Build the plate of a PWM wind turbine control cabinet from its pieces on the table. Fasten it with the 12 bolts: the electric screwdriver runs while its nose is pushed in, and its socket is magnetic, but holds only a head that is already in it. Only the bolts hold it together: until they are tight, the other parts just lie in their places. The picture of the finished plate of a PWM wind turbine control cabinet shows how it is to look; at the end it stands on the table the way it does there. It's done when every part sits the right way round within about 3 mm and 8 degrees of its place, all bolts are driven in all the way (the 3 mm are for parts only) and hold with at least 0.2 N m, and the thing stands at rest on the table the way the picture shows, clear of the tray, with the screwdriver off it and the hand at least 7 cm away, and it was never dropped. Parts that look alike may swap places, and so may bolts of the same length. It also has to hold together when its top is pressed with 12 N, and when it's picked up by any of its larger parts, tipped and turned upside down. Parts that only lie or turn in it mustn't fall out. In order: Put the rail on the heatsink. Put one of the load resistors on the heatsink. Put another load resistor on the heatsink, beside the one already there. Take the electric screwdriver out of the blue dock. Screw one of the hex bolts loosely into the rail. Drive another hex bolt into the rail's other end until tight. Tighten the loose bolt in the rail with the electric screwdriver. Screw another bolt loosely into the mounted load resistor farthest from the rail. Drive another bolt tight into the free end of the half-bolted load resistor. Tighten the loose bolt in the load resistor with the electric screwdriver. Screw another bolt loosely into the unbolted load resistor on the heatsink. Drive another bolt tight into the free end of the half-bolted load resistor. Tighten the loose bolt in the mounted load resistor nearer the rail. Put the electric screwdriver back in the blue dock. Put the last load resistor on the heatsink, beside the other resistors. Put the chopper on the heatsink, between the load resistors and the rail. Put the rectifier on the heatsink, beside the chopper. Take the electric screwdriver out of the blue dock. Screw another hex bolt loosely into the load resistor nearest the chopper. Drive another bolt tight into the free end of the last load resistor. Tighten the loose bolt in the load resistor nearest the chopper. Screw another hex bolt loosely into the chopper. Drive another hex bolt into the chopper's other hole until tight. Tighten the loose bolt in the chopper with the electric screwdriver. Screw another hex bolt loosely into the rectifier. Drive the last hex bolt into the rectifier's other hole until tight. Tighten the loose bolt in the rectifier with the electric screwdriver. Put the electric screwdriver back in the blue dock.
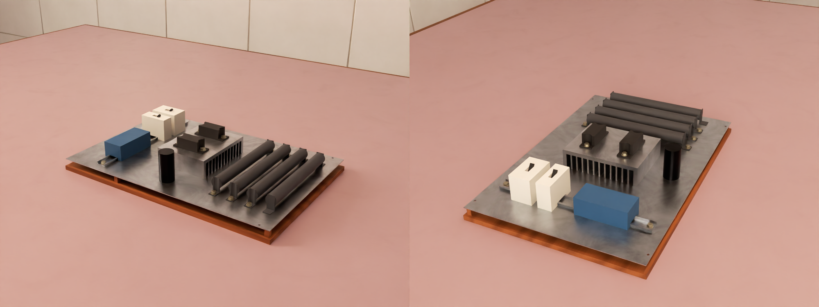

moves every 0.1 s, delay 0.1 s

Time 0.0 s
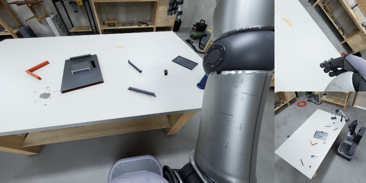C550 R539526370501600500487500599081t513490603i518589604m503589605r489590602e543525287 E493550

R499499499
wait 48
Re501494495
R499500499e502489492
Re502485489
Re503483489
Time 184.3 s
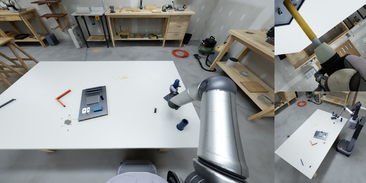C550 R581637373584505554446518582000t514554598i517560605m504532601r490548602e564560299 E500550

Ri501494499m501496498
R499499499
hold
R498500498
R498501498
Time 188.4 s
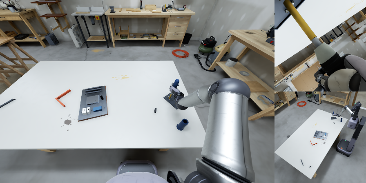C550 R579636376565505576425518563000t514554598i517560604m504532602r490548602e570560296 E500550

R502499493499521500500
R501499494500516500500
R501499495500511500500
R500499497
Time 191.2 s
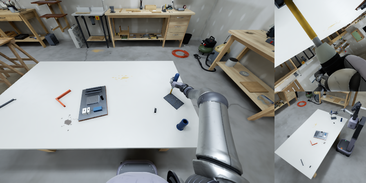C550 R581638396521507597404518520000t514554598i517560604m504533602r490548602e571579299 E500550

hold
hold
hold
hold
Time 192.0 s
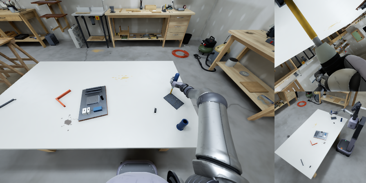C550 R581638397522507597404518520000t514554598i517560604m504533601r490548602e571580299 E500550

R500498500
R499496500
R499493499500500501500
R498490498
R498489497
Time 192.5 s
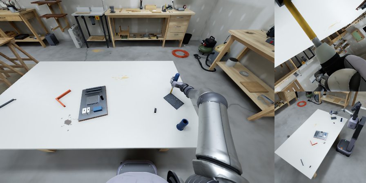C550 R581638397522507597404518520000t514554598i517560604m504533601r490548602e571579299 E500550

R498490497
R499493497500499499500
R498497496499497498500t502516490
R496500494498494496500m501495498
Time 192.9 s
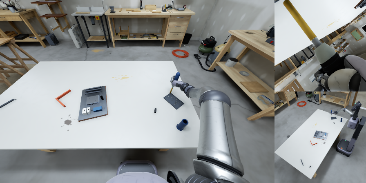C550 R581635396521507597404517520000t514555598i517560604m504533601r490548602e571576299 E500550

R492501491498490493500
R490502487497486489500
R488503485497483487500
R486504484496481486500m501494496
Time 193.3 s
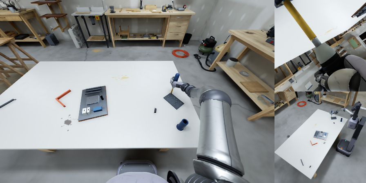C550 R579636394513507599404524511000t514554598i517560604m504533602r490548602e571575299 E500550

R486505484496480485500
R486504484495480485500
R486504484496480485500
R486503484496480485500
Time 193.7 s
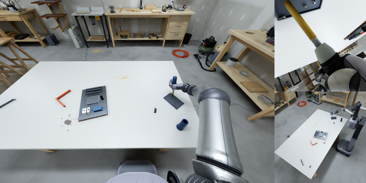C550 R574638389493511599409540489000t514554598i517560604m504533601r490548602e569574299 E500550

R486504484496479485500
R486503483495479485500
R486504483495480485500
R487503483496480485500
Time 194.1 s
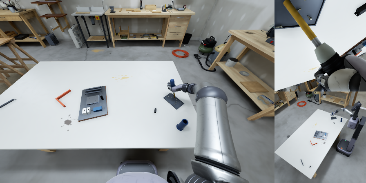C550 R569640384473518595421553468000t514554598i517560604m504533601r490548602e566573301 E500550

R486504484497480485500t503517489
R486504484498480485500
R486504485500480485500
R485505485503480485500e490493502
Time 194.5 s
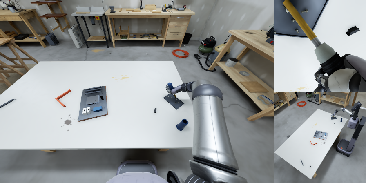C550 R565642379457527586440563451000t514554598i517560604m504533601r490548602e562571302 E500550

R486505485505480486500
R485504484506479486500
R485504484507479486500
R485504484507479486500
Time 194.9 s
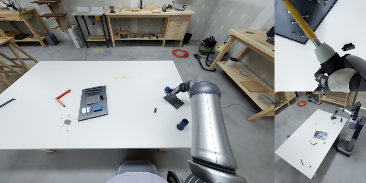C550 R560643374443531576463573443000t514555598i517561604m504533601r490548602e559568302 E500550

R485505484507480487500
R485505484507480487500
R485505484507480486500
R485505484508479486500t502516489
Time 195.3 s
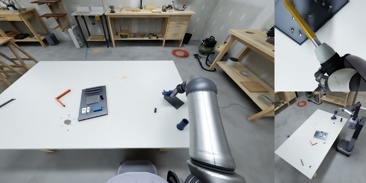C550 R555645370432534565487582444000t514555598i517561604m504533601r490548602e554565303 E500550

R485505486507480487500
R487508488507481488500t502516490
R490512491506484489500t502514491i500493499
R494518493506487491500
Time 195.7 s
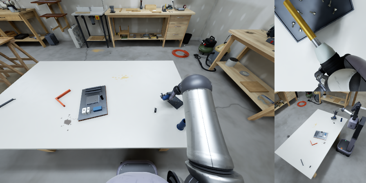C550 R551648365424539552511586451000t514555597i517561604m504533601r490548602e549562303 E500550

R496522496505489493500t502516490
R498525497505491495500i500494499
R499522498504492496500
R500519498503494497500
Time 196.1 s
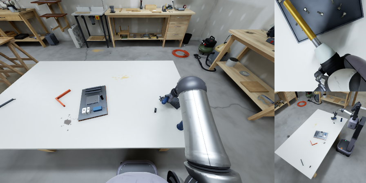C550 R549655363421542544524588459000t514554598i517560604m504533601r490548602e547565304 E500550

R500512499503496497500t502517489m501495498
R499507499
R499503499501499499500m501495497
Rm501494496
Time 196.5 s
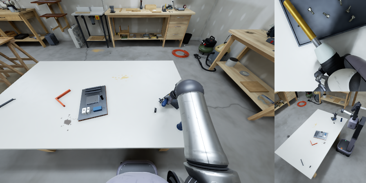C550 R549660363420543541529588463000t514554598i518560604m504533602r490548602e547569305 E500550

hold
hold
hold
hold
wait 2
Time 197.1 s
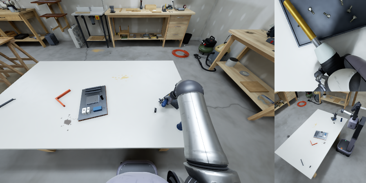C550 R549661363419543541529589463000t514555598i518560604m504533601r490548602e548570305 E500550

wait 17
Rt503517489
hold
hold
hold
R499499499500500499500
R499500500
R499501500501500498500
R499502501
R499502502
hold
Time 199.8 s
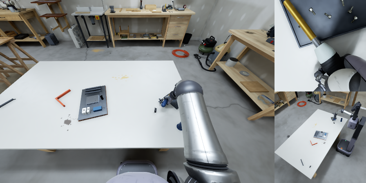C550 R549661364420544541530588464000t514555598i518560604m504533601r490548602e547570305 E500550

R499501501
hold
hold
hold
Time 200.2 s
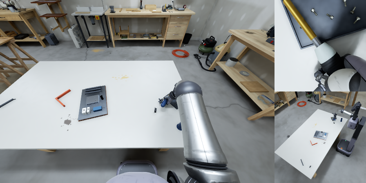C550 R549662364420544541530588464000t514555598i518560604m504533602r490548602e547571305 E500550

hold
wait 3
R500498500
R502498501
hold
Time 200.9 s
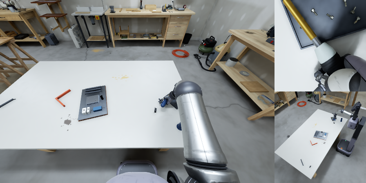C550 R549662364420544542530588464000t514555598i518560604m504533602r490548602e547571305 E500550

R501499501
hold
R500499500
hold
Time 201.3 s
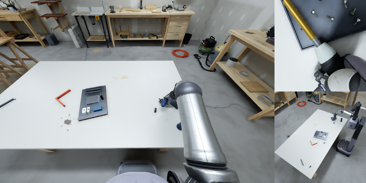C550 R550662365420544542530588464000t514555598i518560604m504533602r490548602e548572305 E500550

hold
hold
hold
R498499499
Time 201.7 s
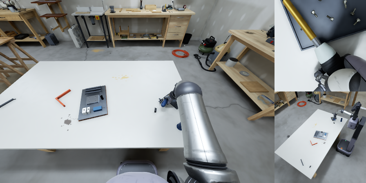C550 R550662365420544542530588464000t514555598i518560604m504533602r490548602e548572305 E500550

R497498498501499502500
R497497498504502506500
R498495499507504510500
R500496501507504509500
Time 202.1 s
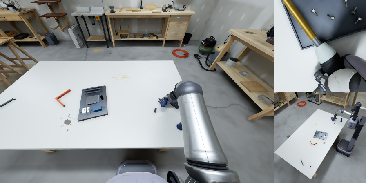C550 R549662365419540544527590466000t514555598i518560604m504533602r490548602e548571305 E500550

R502497501
hold
R500498500500500501500
hold
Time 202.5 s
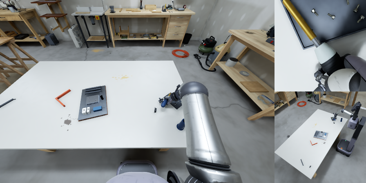C550 R550661365419533548520593470000t514555598i518560604m504533602r490548602e552571305 E500550

R500499500
hold
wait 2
R499499499
R498499498
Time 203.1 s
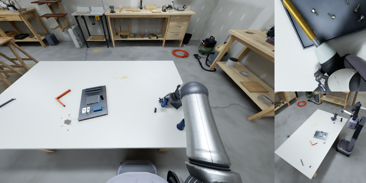C550 R550661365418532548519593470000t514555598i518560604m504533602r490548602e552571305 E500550

R497498498501500502500
R497496499505503508500
R498495500507504510500
R501495501506504508500
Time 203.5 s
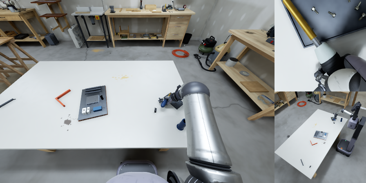C550 R549661365418527550515595472000t514555598i518560604m504533602r490548602e553571304 E500550

R502497502503502505500
R502498501
hold
hold
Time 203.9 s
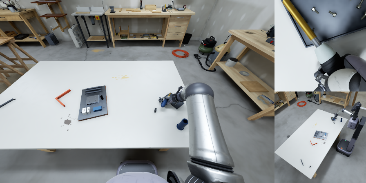C550 R550660366418520553509597476000t514555598i518560604m504533602r490548602e557571304 E500550

hold
hold
hold
hold
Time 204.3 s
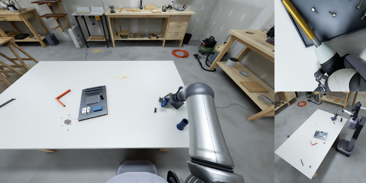C550 R550660366418520554508597476000t514555598i518560604m504533602r490548602e557572304 E500550

R499499500
R497499499
R497498499503501504500
R499496500506504510500m501494496
